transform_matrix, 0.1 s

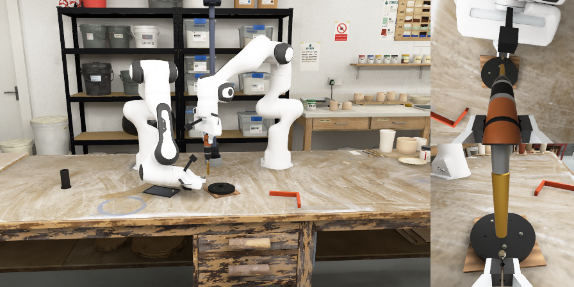R 463 -78 69, -29 93 -25, 95 30 0, 2. L 453 -51 254, 0 0 -100, -91 -41 0, 32. Camera 2013 -112 618, -97 6 -24, 6 100 0
right matrix: -0.075 0.955 -0.289 0.463 0.235 0.298 0.925 -0.078 0.969 0.001 -0.246 0.069; gripper: 0.002
left matrix: 0.410 -0.912 0.004 0.453 -0.912 -0.410 0.002 -0.051 -0.001 -0.004 -1.000 0.254; gripper: 0.032

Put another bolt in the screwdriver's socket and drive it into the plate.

right matrix: -0.076 0.955 -0.286 0.462 0.238 0.296 0.925 -0.074 0.968 0.002 -0.249 0.067; gripper: 0.000
left matrix: 0.411 -0.912 0.003 0.453 -0.912 -0.411 0.002 -0.052 -0.001 -0.004 -1.000 0.255; gripper: 0.000
